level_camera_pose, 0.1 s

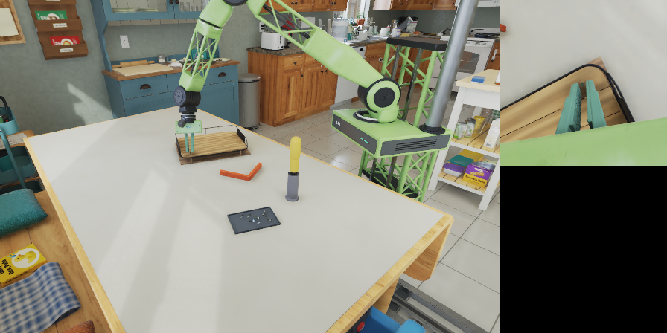R -265 564 1204, 3 94 -35, -100 0 -9, 11. Base. Camera 600, 0 47 89, 100 1 0
R434641551503594465400500491011 B500500500

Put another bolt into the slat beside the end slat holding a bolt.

R434640551503594466400500491016
